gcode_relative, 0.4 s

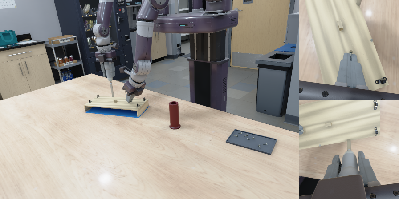R 439 -204 171, 0 0 -100, 43 -90 0, 35. L 442 -50 68, 0 -58 -81, -100 0 0, 2. Base. Camera 1031 804 487, -59 -70 -39, -73 67 -10

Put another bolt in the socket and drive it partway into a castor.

T1 G91 G1 X0.0 Y0.0 Z0.0 A0.0 B0.0 C0.0 S0.0
T2 G91 G1 X1.0 Y0.8 Z-5.7 A0.0 B0.0 C0.0 S0.0
